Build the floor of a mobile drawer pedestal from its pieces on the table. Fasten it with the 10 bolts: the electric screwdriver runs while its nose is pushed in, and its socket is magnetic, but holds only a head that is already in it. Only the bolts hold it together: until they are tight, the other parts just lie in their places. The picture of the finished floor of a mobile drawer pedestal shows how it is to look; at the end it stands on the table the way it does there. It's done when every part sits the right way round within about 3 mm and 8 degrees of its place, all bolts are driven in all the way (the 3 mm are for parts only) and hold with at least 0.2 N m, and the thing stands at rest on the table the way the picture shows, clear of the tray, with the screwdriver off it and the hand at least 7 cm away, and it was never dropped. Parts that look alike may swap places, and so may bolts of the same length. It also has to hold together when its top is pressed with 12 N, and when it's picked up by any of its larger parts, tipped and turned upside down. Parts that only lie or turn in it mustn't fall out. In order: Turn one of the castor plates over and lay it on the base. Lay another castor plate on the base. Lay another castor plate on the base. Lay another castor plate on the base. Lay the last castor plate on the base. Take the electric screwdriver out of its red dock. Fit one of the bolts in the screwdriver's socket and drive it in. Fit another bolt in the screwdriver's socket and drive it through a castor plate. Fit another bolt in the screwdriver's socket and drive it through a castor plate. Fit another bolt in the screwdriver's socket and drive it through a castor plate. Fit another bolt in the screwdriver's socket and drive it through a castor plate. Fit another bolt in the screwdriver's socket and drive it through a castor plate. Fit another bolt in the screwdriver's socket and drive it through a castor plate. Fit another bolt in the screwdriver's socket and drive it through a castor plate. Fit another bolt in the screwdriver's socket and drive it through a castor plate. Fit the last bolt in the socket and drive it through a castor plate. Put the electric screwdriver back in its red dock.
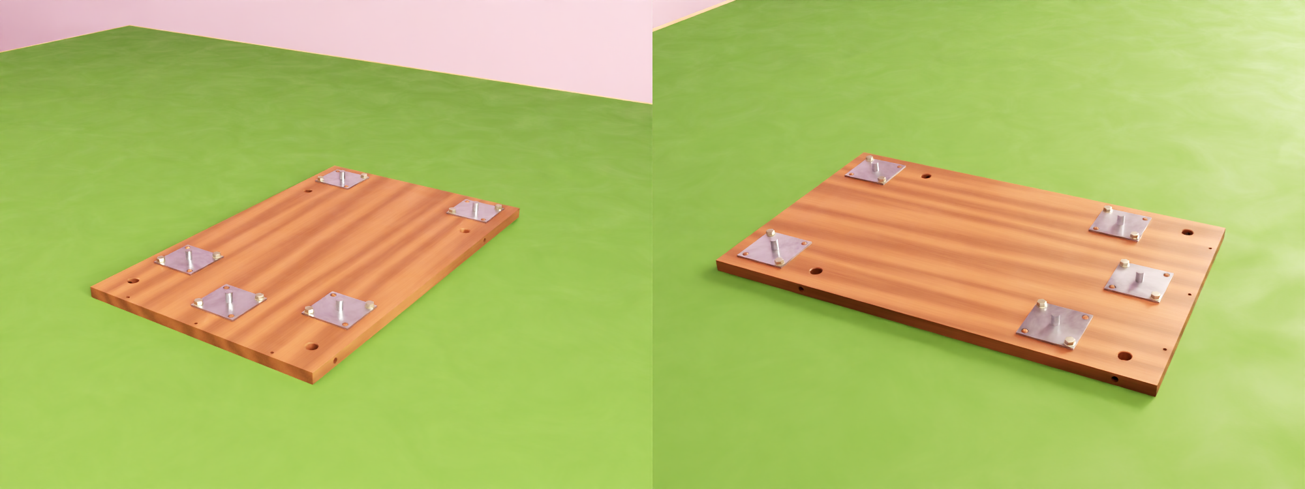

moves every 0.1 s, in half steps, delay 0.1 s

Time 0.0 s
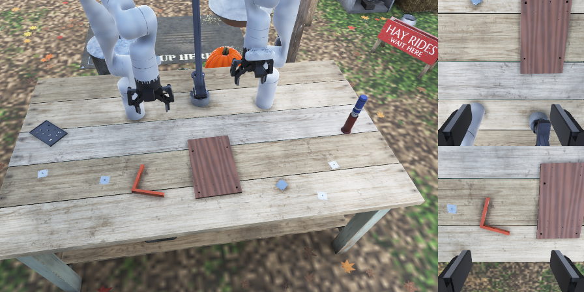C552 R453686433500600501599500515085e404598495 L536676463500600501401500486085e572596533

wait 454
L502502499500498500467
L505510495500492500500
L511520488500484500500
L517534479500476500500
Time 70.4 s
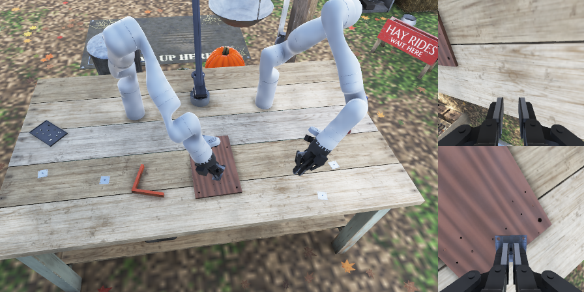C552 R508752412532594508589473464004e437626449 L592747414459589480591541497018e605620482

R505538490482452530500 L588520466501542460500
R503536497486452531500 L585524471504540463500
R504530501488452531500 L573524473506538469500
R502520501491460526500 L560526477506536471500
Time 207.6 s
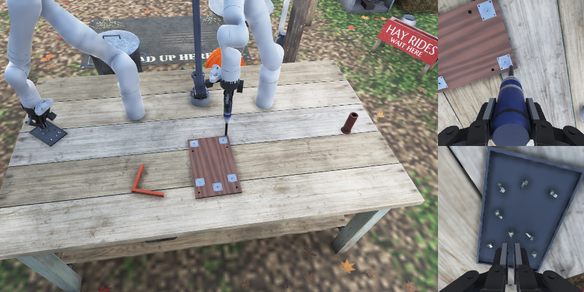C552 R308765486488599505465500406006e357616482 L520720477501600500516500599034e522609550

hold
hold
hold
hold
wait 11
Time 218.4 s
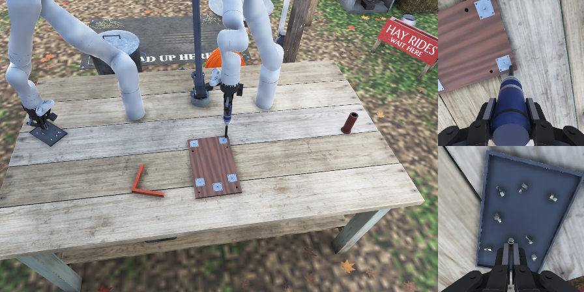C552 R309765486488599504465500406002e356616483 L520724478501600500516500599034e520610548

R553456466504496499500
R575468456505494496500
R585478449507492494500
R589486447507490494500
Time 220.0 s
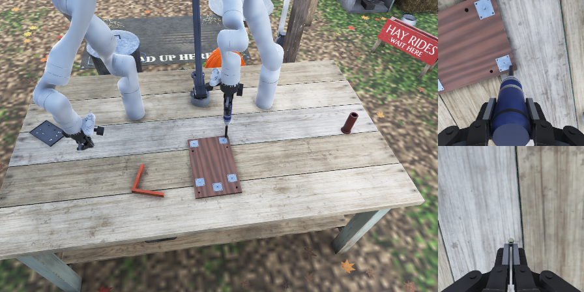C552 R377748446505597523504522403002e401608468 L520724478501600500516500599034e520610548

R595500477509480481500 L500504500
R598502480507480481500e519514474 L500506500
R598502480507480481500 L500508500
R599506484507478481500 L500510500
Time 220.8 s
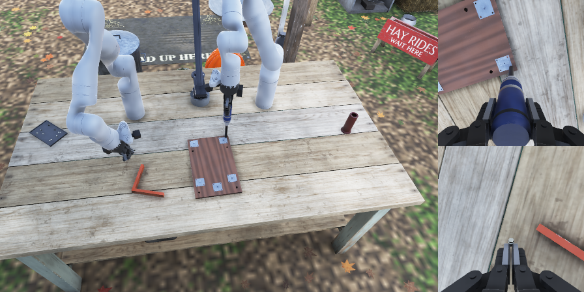C552 R422749439521590539543527414002e409615457 L520725477501600500516500599034e520610548

R598510501504482478500
R601512504504482478500 L500508500
R602510506505484480500
R600510507503486480500
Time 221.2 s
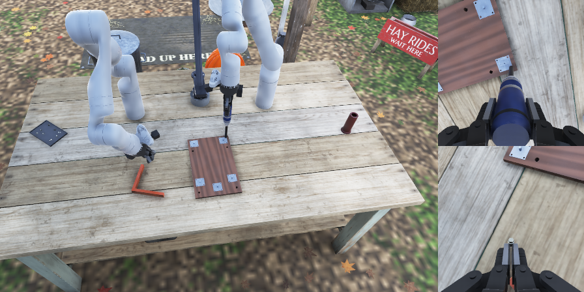C552 R444752439528585545558522422002e413620451 L520725477502600500516500599034e519610548

R599512503503486480500e527530469 L501508502
R599514503503486480500
R601514504501486481500
R601512504501488481500
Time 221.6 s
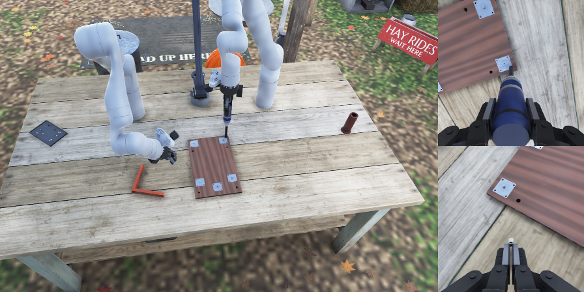C552 R466754440534579551569515429002e419626444 L520725477501600500516500599034e519610548

R601510504501490483500e537534475 L500508500
R599510503502492485500
R597516504500492485500
R587520504499492488500
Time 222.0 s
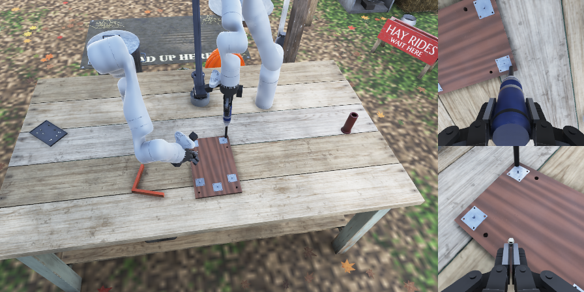C552 R487757441539574555576508435002e427634438 L520725477501600500516500599034e519610547

R575520508499494490500 L500508500
R557522504499496490500
R538526504500496492500
R521528502500498494500
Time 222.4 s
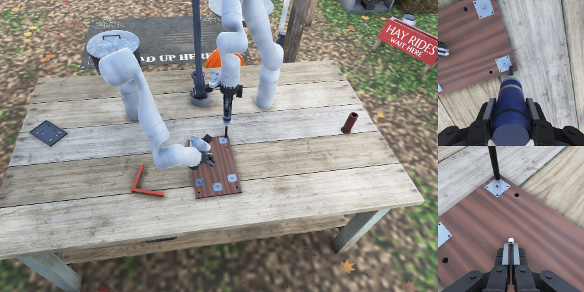C552 R502761442542571556579502439002e434642434 L520725477502600500516499599034e519610547

R509524502501498496500
R500518500
R499514498e505508496
R499510498
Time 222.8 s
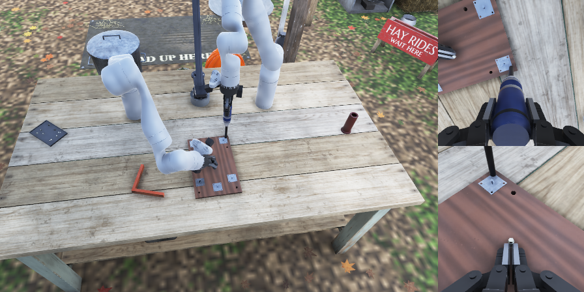C552 R504766442543570557580500440002e435647430 L520726477501600500515500599034e519610547

R498508501
R498506499
R498508499
hold
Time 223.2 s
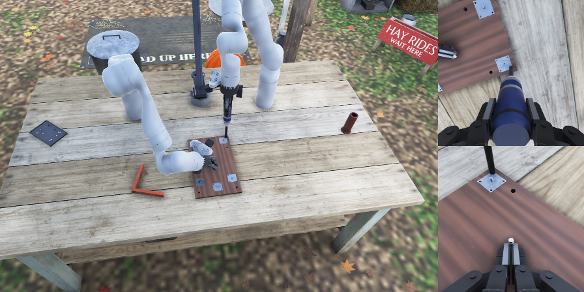C552 R504767442543570557580500440002e435648430 L520726477501600500515500599034e519610547

hold
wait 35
L500500500
L500490500
L500474500496506501500
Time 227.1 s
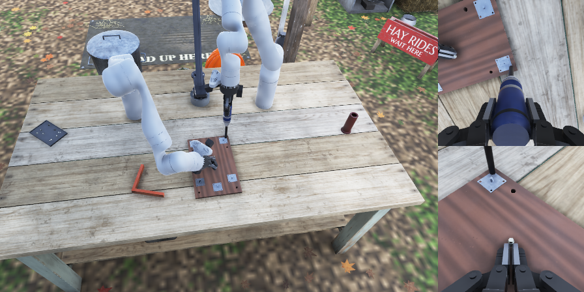C552 R504767442543570558580500440002e435648430 L520725477501600500515500599034e519610547

L501456498495514504500
L501444487493524504500
L500446479491534505500
R499504498 L499450473487544506500
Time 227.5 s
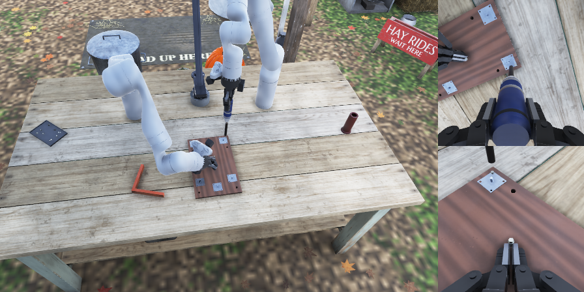C552 R504767442543570558580500440002e435648430 L520716476499600495529505596034e528606551

R499498498 L498454471483550507500
R499490498 L498460470481552507500
R498482501 L499466469481552506500
R498478501 L500472471480548504500
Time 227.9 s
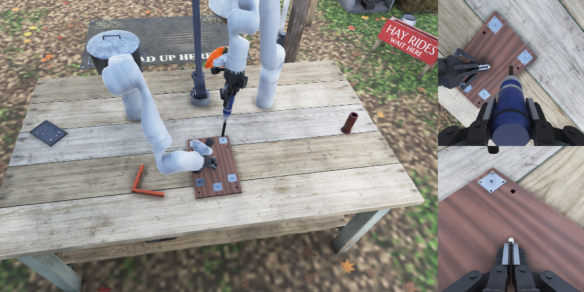C552 R504766442543570557580500440002e435647431 L520706469490598485561518577034e546600552

R498480501 L499480473482544501500
R498482501 L497484474482540501500e527496501
R500482500 L497490474482538501500
R502482499 L498500478481538499500
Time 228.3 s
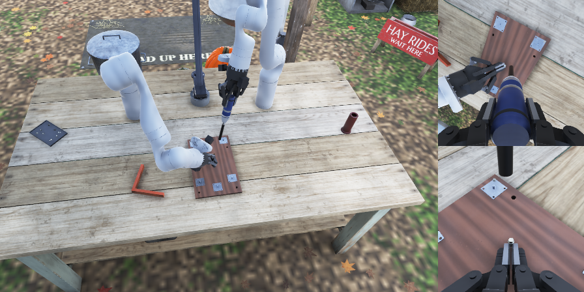C552 R504761442543570557580500440002e434644432 L519702463482595476582528551034e555598552

R502482499 L500510485483532499500
R501484502 L501516496485524498500
R501488502 L501512502489516499500
R500494500 L501504502
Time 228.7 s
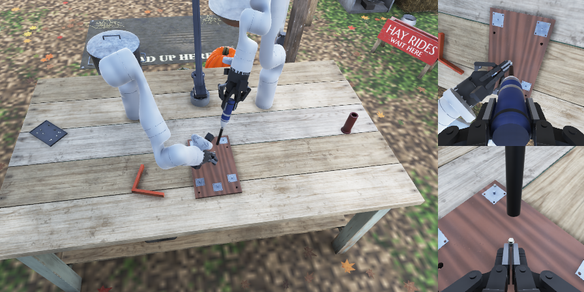C552 R504758442543570557580500440002e434642434 L519705461478593471590531530034e557598553

R500498500
hold
hold
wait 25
L499502498
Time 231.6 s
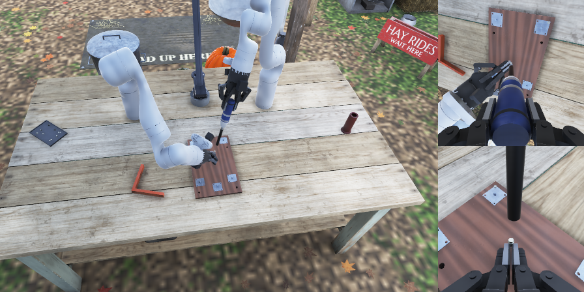C552 R504757442543570557580500440002e434641434 L519705461477592469591531526034e557598554

L497508497
L495514497
L495516495e505498480
L496516495
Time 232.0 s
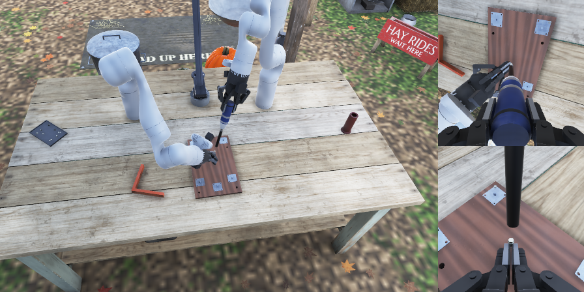C552 R504757442543570557580500440002e434641434 L518708461477593470591531526034e558598551

L497514497
L496512499
L495510497
L497508497
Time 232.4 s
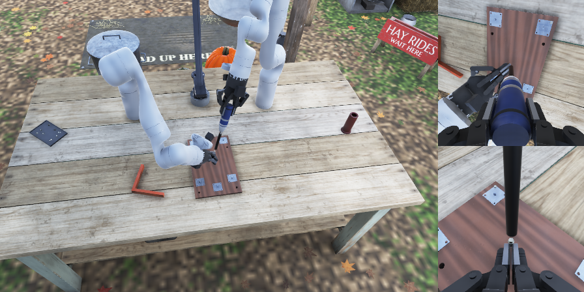C552 R504757442543570557580500440002e434641434 L518711460477592469591531526034e560597547

R500498500 L498506499
L498504499
L499502498
L499502498
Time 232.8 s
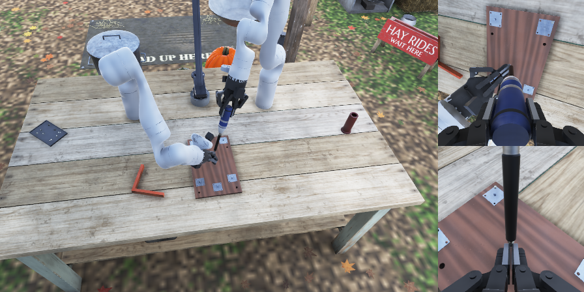C552 R504757442543570557580500440002e433641434 L517713460477592469591531526034e562597544

hold
L498502501
hold
R500500500 L499502498501494504500
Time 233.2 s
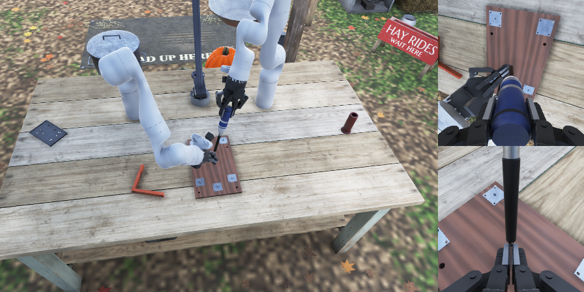C552 R504757442543570557580500440002e433641434 L517713459477592469591531526034e563596543

L499500498504480507500
L499500498510466512500
L498500499510454514500e479502506
L499500498513446517500e465504514
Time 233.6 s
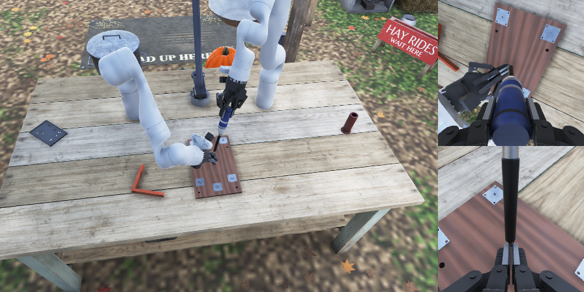C552 R504757442543570557580500440002e433641434 L517713459477593470583535544034e563596543

L498500501513444517500
L500500500513444517500
L499500498513444517500
L501502498513444517500
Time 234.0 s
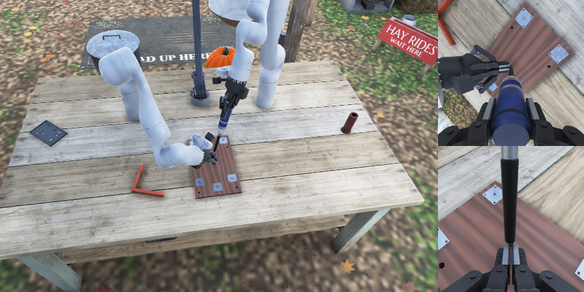C552 R504757442543570557580500440002e434641434 L517713459478593470552538577034e555598547

L499502498513444517500e460510512
L500502500513446517500
L500500500513448517500
L500500500511452516500
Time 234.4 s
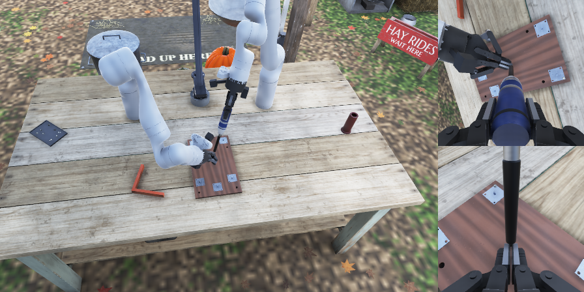C552 R504758442543570557580500440001e433641434 L517714459478593470517534593034e546600550

L498502501510460512500
hold
L500500500499506498500
L500500500493526491500
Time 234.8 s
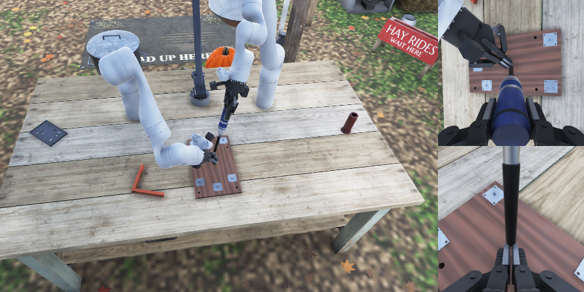C552 R504757442543570557580500440002e434641434 L517714459478593470488528595034e538602552

L498500501490536488500
L500502500491530490500
L500500500496516495500
hold
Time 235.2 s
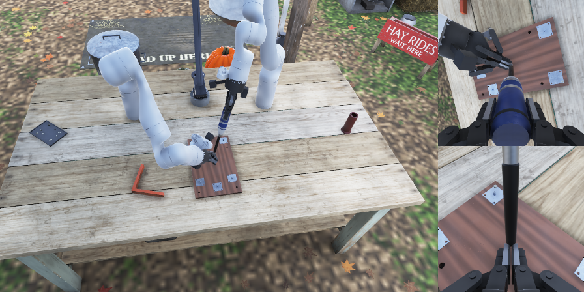C552 R504757442543570557580500440002e434641434 L517714459478593470509533594034e543601551

hold
hold
hold
hold
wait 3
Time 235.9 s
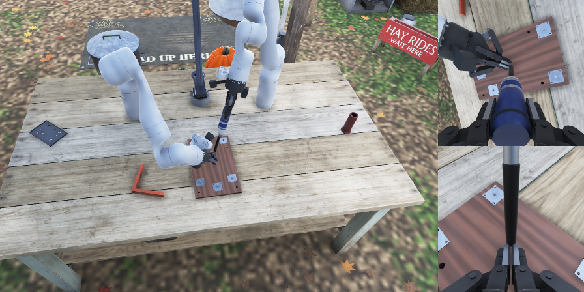C552 R504757442543570557580500440002e434641434 L517714459478593470512533594034e543600551

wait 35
R500500500500500500514
hold
hold
R496494495 L502492501
R491488490500500500487 L505482503
R476480482501504504500 L504476507
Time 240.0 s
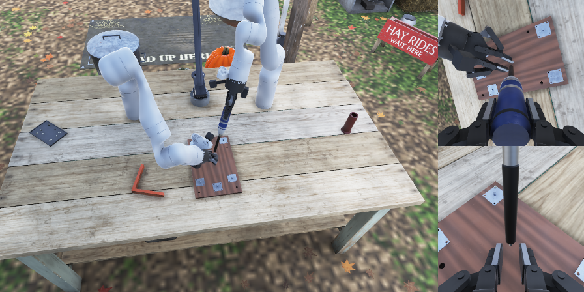C552 R504757442543570557580500440020e433641434 L517714460478593470511533594034e543600551

R462474477505510509500 L505476509502500499500
R440476478506516513500e475470515 L503480512503500497500
R420484483506518515500 L502486516505500496500
R404492490507522519500 L501494518507500494500e493502506
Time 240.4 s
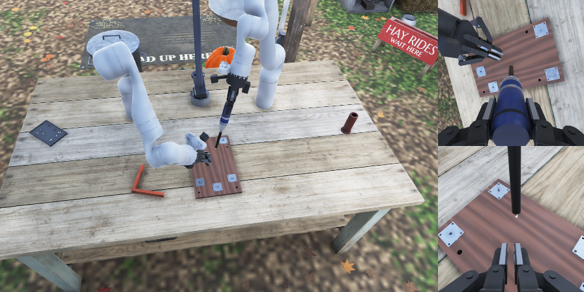C552 R498753438543571556577504436007e429637437 L518709461479593471512532594034e542601555

R394496493508524521500 L500498515509500493500
R394496499509526523500 L498502513510500493500
R393498504509528524500 L495504510510500493500
R395496503512532526500e474470526 L493506510510500493500
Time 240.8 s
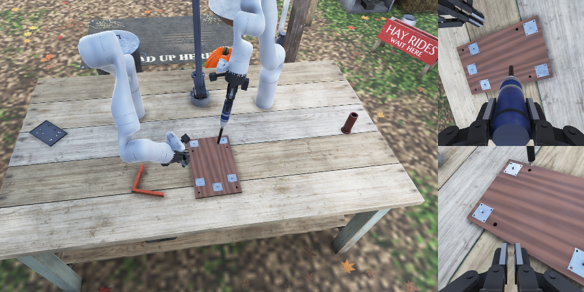C552 R474751437542574552561520423007e420630440 L518709465484596477513525596034e540602555

R395498503512534528500 L492506509510500491500
R395498503513536530500 L492506509510500491500
R393502504511538530500 L491508507510502493500
R393500504511542530500 L493512506512500492500
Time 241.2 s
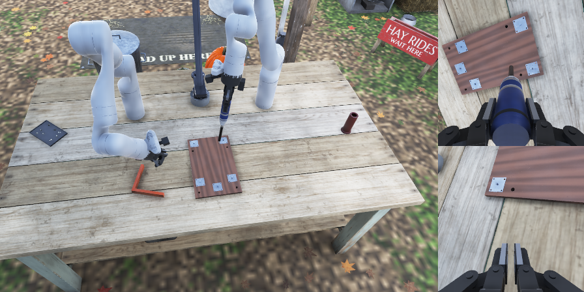C552 R451750438539578549534537413007e414624446 L517710467491598485514516598034e534603552

R393496506511544530500 L493512504512500492500
R393496506511546532500e489484520 L493514506510500493500
R395498505511548532500 L496516507509500493500
R397498511513548530500 L495520505507500494500
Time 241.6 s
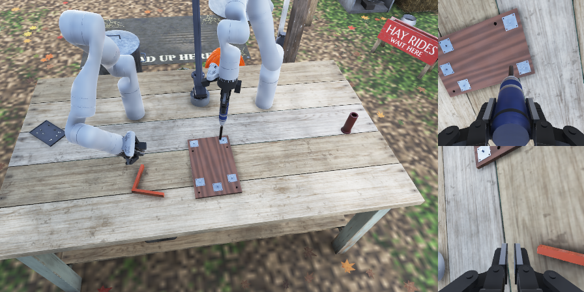C552 R428750438537583542495547412007e409620450 L515713468496600494515507599034e526606546

R393496512511550530500 L494524502507500494500
R394496516511552530500 L494522500
R398494515511552530500 L496518499504500499500
R401496518510554528500e491496507 L499510498502500499500
